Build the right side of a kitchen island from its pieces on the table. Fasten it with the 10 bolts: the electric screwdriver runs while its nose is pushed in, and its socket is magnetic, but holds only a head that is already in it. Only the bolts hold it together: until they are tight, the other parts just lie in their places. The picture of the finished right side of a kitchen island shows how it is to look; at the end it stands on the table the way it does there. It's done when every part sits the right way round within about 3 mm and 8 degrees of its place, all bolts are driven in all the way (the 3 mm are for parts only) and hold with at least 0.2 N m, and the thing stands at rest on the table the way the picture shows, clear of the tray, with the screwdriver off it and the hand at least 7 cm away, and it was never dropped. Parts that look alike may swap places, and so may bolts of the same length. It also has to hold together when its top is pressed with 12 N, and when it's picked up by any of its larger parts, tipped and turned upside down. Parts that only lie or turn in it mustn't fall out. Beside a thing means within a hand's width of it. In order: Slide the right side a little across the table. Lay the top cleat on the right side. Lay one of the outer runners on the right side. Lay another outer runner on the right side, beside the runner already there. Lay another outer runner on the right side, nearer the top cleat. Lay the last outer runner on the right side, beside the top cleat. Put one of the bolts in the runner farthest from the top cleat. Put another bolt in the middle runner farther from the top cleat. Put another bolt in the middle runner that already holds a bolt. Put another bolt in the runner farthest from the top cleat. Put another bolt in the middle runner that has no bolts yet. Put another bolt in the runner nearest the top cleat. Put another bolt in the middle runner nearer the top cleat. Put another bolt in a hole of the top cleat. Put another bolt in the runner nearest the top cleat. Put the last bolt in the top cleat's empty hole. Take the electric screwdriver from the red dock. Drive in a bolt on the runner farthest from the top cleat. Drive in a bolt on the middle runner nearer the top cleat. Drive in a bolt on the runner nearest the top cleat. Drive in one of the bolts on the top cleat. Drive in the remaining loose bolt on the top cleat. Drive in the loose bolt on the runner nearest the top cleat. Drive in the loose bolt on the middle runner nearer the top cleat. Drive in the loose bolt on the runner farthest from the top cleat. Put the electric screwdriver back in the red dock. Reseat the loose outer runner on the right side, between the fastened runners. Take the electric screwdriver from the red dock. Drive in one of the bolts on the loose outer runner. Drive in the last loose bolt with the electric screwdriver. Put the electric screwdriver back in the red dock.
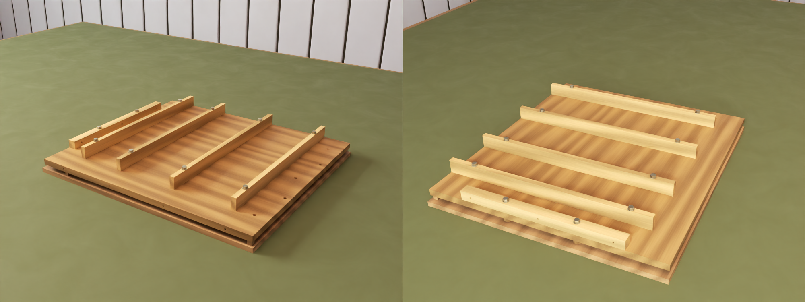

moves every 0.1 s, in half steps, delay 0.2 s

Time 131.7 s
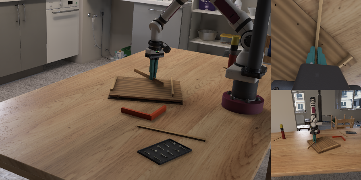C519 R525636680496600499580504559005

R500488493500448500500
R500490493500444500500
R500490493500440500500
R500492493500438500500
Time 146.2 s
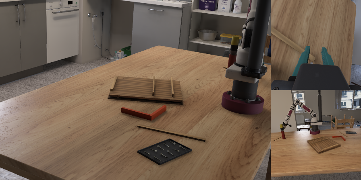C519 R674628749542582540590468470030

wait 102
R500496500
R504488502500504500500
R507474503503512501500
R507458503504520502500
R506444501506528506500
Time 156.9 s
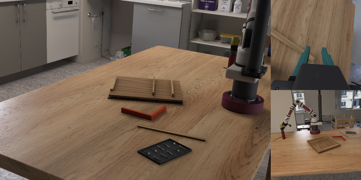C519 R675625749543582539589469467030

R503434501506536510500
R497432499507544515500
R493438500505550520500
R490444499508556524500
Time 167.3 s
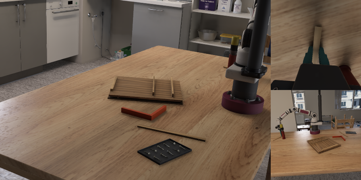C519 R663642747503600502426504433015

R495422526510498513500
R491408531514496515500
R484400536518490517500
R475398536520486521500
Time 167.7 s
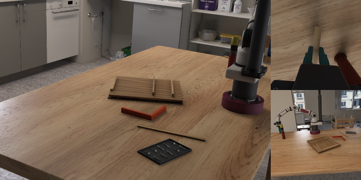C519 R662627752496599510426504433015

R466398535523478521500
R453400531524472520500
R440404528525464522500
R428412524527458521500
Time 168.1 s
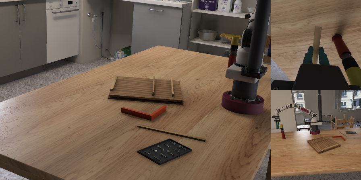C519 R655606760481595523436506423015

R417422518529454520500
R407434513530450519500
R399448508530446519500
R393460503531444516500
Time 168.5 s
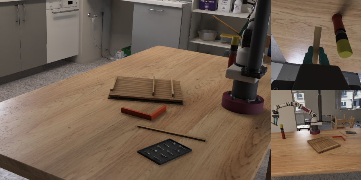C519 R638589765460586532462516409015

R390476497531444516500
R387486492531446516500
R387498488531446516500
R387506481530448514500
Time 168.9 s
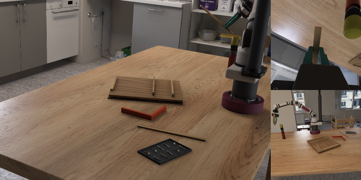C519 R615582765439573530496535406015

R388516475530452514500
R389522470528454515500
R391528464527458516500
R395532459526460515500
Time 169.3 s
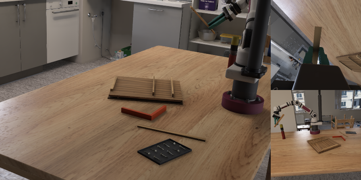C519 R591584760423561520522555419015

R399534454526462515500
R403538450523466514500
R405540446521468515500
R410544443520470513500
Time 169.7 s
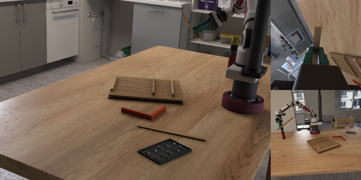C519 R570590751414550509534571439015

R413546439520474513500
R415548435518476514500
R420548432518476514500
R425548429518478514500
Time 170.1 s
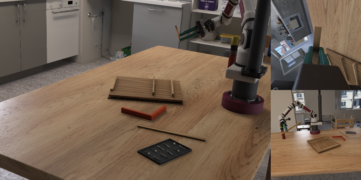C519 R551599739408540499536583457015

R429550427517482513500
R431550423516484511500
R433552422516486511500
R434552421517488513500
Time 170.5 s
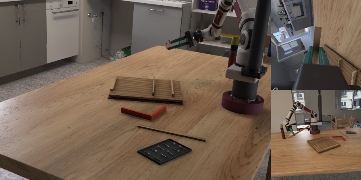C519 R536608725405532492533591473015

R437556417517492513500
R439558420517498513500
R441560431520504513500
R448560447522510512500
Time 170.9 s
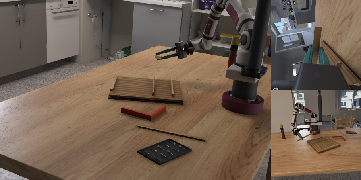C519 R522618709403523491525596487015

R462560465521514508500
R475558478518514506500
R486550490511512503500
R493538497507508500500
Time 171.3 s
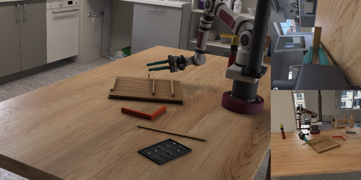C519 R513629702401517502517599500015

R498524501
R499516498
R502508499
R502504499
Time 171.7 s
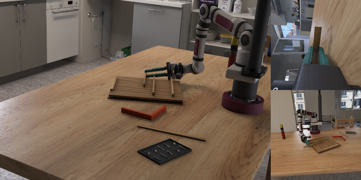C519 R512635702401516506516599502015

hold
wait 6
R500502500500500500515
R500502500500500500510
hold
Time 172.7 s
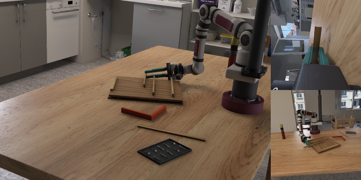C519 R513635702401516506516599502015

hold
hold
hold
hold
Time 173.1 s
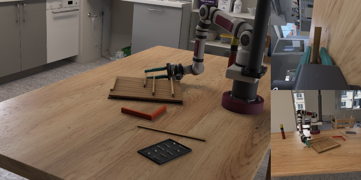C519 R513635702401516506516599502025

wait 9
R500500500500500500503
R502500499
R504500500
R510500501500500500495
R514498500
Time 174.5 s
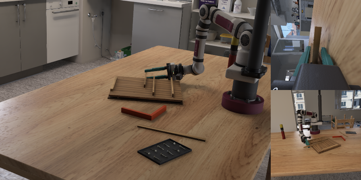C519 R513635702401516506516599502028

R518490498
R517482497499500498506
R511472495500500493500
R505464492500498488500
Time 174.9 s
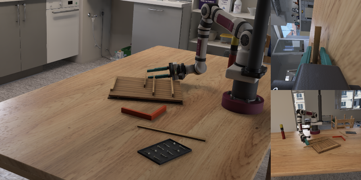C519 R516633702402517506517599502023

R497464483500498477500
R489470474498496466500
R486482466495496454500
R489492460495496447500
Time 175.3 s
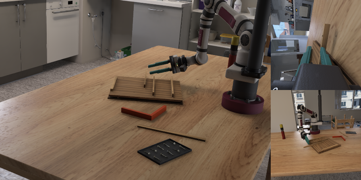C519 R516627698405532505532595502023

R493496458494498445500
R495496461495500447500
R497498469497500453500
R498500478499500461500
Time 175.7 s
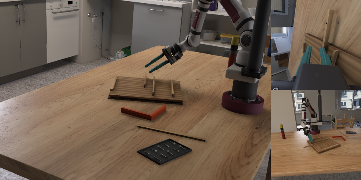C519 R516627690424565502565576499023

R498502482501502467500
R498500485500502474500
R496502486498500478500
R495502489499500479500
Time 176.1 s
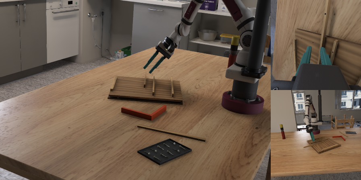C519 R516628685442581502581558498023

R497504488500500481500
R496502486498500482500
R497504483496500479500
R496506482497500476500
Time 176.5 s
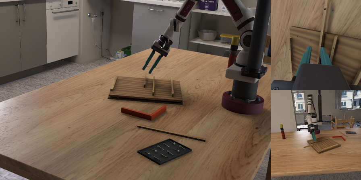C519 R516628683454589502589546499023

R496510479498500471500
R497512476497498464500
R501514478497500462500
R502512485501502464500
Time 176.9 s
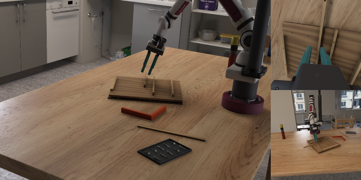C519 R516630678473596499596527498023

R502508492504502472500
R501506494502502480500
R500504496501500490500
hold
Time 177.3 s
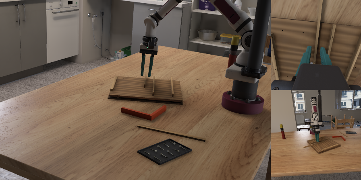C519 R517632676494600501600506497023

R500500500
hold
hold
hold
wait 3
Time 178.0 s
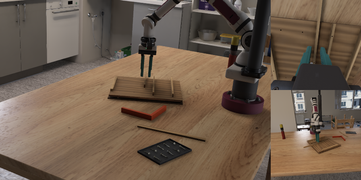C519 R517632676495600501600505497023

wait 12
R500506500
R500514500
R500522500
R500526500
R500522500
R500516500
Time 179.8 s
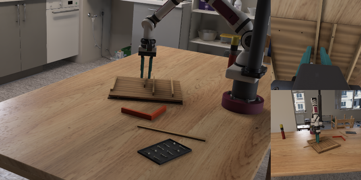C519 R517636676496600501600504497023

R500510500
hold
hold
hold
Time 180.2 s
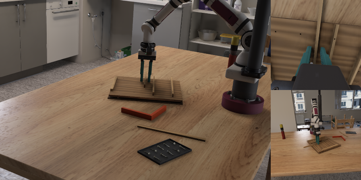C519 R517639676496600501600504497023

hold
R500500500500502500477
hold
R500500500500500500500
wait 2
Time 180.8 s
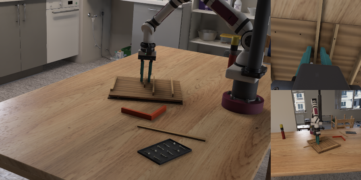C519 R517639676496600501600505497023

hold
hold
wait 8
R499496498
R497492495
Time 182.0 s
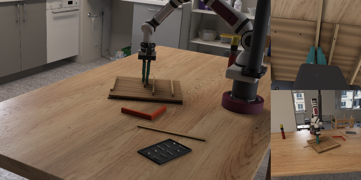C519 R517639676496600501600505497005

R489488483
R481488469
R470490448
R463492429
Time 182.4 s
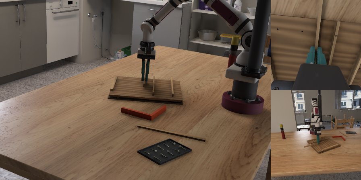C519 R515637672496600501600504497005

R461498423
R465504428
R472508444
R481508462
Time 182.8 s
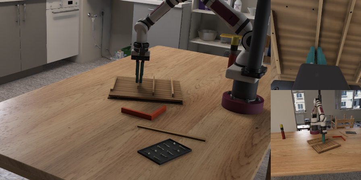C519 R508636658496600502600504497005

R488508481
R496508493
hold
hold
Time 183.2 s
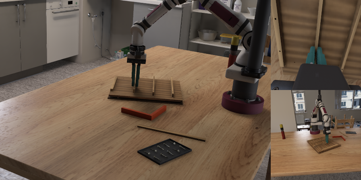C519 R505638652496600501600504497005

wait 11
R500502500
R500506500
R500506500
hold
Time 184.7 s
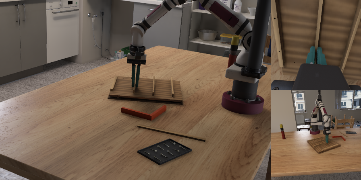C519 R505638652496600501600504497005

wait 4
R500502500500500500514
R500502500500500500512
hold
hold
